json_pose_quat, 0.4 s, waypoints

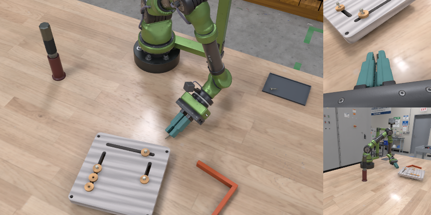R 297 201 23, 81 -35 -47, -40 -92 0, 8. Camera 917 466 957, -57 -28 -77, -44 90 1
{"arm": {"position": [0.297, 0.201, 0.023], "rotation": [0.105, 0.840, -0.177, 0.502], "gripper": 0.008}}

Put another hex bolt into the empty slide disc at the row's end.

{"arm": {"position": [0.376, 0.172, 0.085], "rotation": [0.103, 0.894, -0.296, 0.320], "gripper": 0.000}}
